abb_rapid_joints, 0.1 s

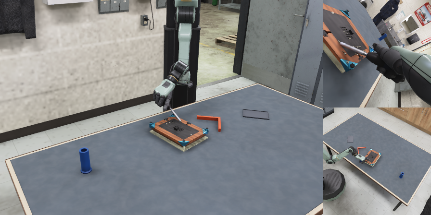R joints 9 11 115 -31 -84 13, 598 -197 70, 1 -33 -94, 81 -56 20, 0, tips 79 115 94, 28 40 91, 7 36 74, -15 36 67. Torso joints 537. Base. Camera 2132 -265 836, -90 5 -44, 5 100 1
MoveAbsJ [9.4,10.6,115.1,-30.9,-84.1,12.8], vmax, fine, tool0;
g_MoveTo 0.0;
Set_thumb [79.4,115.3,94.3];
Set_index [28.1,40.1,91.5];
Set_middle [7.2,36.3,73.9];
Set_ring [-15.2,36.0,67.2];
Set_torso [536.6];
Set_base [0.0,0.0,0.0];

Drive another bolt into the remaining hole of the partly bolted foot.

MoveAbsJ [8.7,10.9,114.7,-31.0,-84.1,12.9], vmax, fine, tool0;
Set_thumb [79.0,114.5,95.8];
Set_index [28.6,42.0,83.0];
Set_middle [6.9,40.6,69.3];
Set_ring [-15.7,40.3,63.1];
Set_base [-0.2,0.0,0.0];
